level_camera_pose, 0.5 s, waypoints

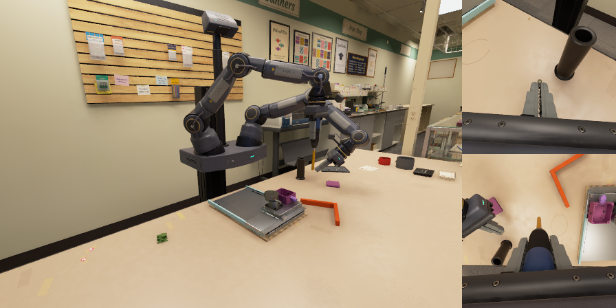R 339 141 840, 0 100 0, -73 0 -68, 32. L 410 325 957, -70 68 23, 34 3 94, 2. Base. Camera 1163, -1 24 97, 100 4 0
R585535460500600500427500432032 L602581489430568523534503594002 B500500500

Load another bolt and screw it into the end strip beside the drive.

R589535466500600500427500432022 L595581476409541492493504600000
